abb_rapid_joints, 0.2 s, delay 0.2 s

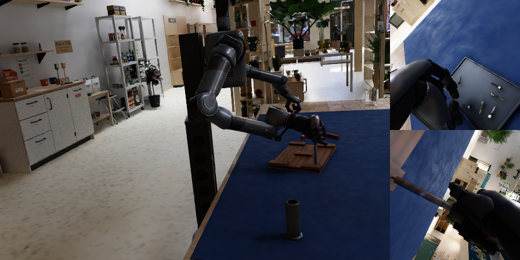R joints -32 46 -28 119 -63 -59 26, 389 -377 146, 35 -89 -31, 92 38 -5, 0, tips 66 96 78, 23 33 79, 6 28 68, -12 25 63. L joints -4 66 -12 76 91 -41 -43, 457 579 32, -5 5 -100, -94 34 6, 0, tips 17 -37 107, 25 -56 109, 6 -44 75, -13 -41 67. Torso joints 727. Base. Camera 38 -1691 576, -10 96 -25, 99 7 -11
T_ROB_R: MoveAbsJ [-32.1,46.2,-27.8,119.1,-62.8,-59.1,25.7], vmax, fine, tool0;
T_ROB_R: g_MoveTo 0.0;
T_ROB_R: Set_thumb [66.0,96.2,78.3];
T_ROB_R: Set_index [23.5,33.4,78.8];
T_ROB_R: Set_middle [5.6,28.1,67.7];
T_ROB_R: Set_ring [-11.8,25.1,62.8];
T_ROB_L: MoveAbsJ [-3.9,65.8,-12.4,75.7,91.3,-41.0,-43.4], vmax, fine, tool0;
T_ROB_L: g_MoveTo 0.0;
T_ROB_L: Set_thumb [17.2,-36.5,107.2];
T_ROB_L: Set_index [24.7,-55.7,108.6];
T_ROB_L: Set_middle [5.6,-44.0,74.6];
T_ROB_L: Set_ring [-13.1,-40.6,66.9];
Set_torso [726.9];
Set_base [0.0,0.0,0.0];

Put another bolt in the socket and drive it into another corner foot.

T_ROB_R: MoveAbsJ [-31.7,45.8,-28.1,117.9,-63.0,-58.7,26.2], vmax, fine, tool0;
T_ROB_R: Set_thumb [67.2,95.3,79.1];
T_ROB_R: Set_index [23.5,33.9,71.4];
T_ROB_R: Set_middle [5.6,31.2,59.9];
T_ROB_R: Set_ring [-11.8,29.1,55.8];
T_ROB_L: MoveAbsJ [-3.7,65.7,-12.5,75.6,91.3,-41.0,-43.4], vmax, fine, tool0;
T_ROB_L: Set_thumb [17.2,-36.3,107.2];
T_ROB_L: Set_index [24.5,-56.0,108.4];
T_ROB_L: Set_middle [5.6,-44.0,75.4];
T_ROB_L: Set_ring [-13.2,-40.7,67.0];
